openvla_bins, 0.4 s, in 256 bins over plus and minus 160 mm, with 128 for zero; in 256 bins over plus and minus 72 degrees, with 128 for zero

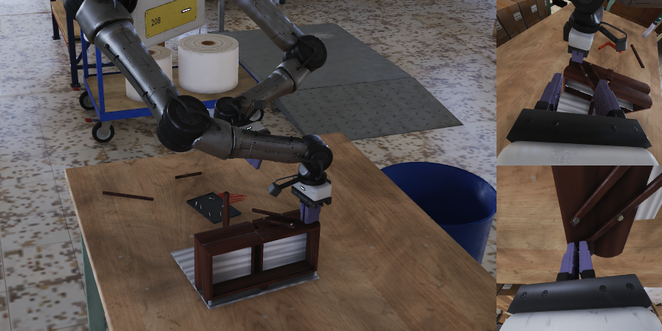R 152 125 1914, -2 89 46, -54 -40 74, 6. L 47 -20 1982, 60 66 -45, -76 29 -58, 54. Base. Camera 1174, 2 -89 -46

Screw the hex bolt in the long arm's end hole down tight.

128 128 128 126 209 170 0 128 128 128 128 128 128 147 128 128 128
